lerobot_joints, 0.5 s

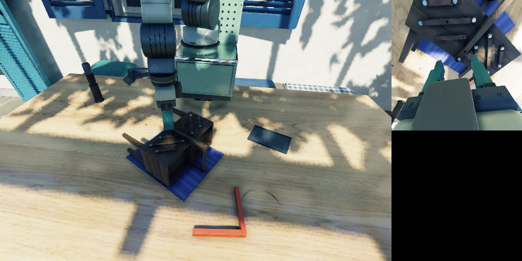R joints 19 34 14 125 -21 23 -97, 384 -81 154, 0 0 -100, 94 33 0, 56. Camera 816 61 502, -74 -9 -66, -14 99 1
{"j1.pos": 19.1, "j2.pos": 34.2, "j3.pos": 13.9, "j4.pos": 124.9, "j5.pos": -20.7, "j6.pos": 23.0, "j7.pos": -97.4, "grip.pos": 59}

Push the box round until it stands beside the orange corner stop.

{"j1.pos": 15.2, "j2.pos": 33.9, "j3.pos": 10.3, "j4.pos": 124.6, "j5.pos": -15.7, "j6.pos": 22.7, "j7.pos": -86.1, "grip.pos": 68}
